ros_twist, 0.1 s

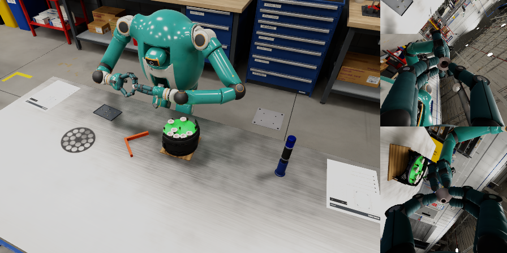R 365 -1 241, 0 100 0, -50 1 87, 20, tips 0 -21 129, 12 16 131, -12 17 130. L 363 13 240, 7 -100 4, 69 8 72, 18, tips 0 18 145, 12 -16 147, -12 -17 147. Base. Camera 1307 725 1007, -68 -30 -67, -40 91 -1

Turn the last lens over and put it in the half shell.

right_twist: {linear: {x: 0.000, y: 0.000, z: 0.000}, angular: {x: 0.00, y: 0.00, z: 0.00}}
right_gripper: {position: 0.006}
right_thumb: {thumb_x: 0.000, thumb_y: 0.000, thumb_z: 0.000}
right_index: {index_x: 0.000, index_y: 0.000, index_z: 0.000}
right_middle: {middle_x: 0.000, middle_y: 0.000, middle_z: 0.000}
left_twist: {linear: {x: -0.001, y: -0.019, z: 0.008}, angular: {x: 0.00, y: 0.00, z: 0.00}}
left_gripper: {position: 0.017}
left_thumb: {thumb_x: 0.000, thumb_y: 0.000, thumb_z: 0.000}
left_index: {index_x: 0.000, index_y: 0.000, index_z: 0.000}
left_middle: {middle_x: 0.000, middle_y: 0.000, middle_z: 0.000}
cmd_vel: {linear: {x: 0.000, y: 0.000}, angular: {z: 0.00}}
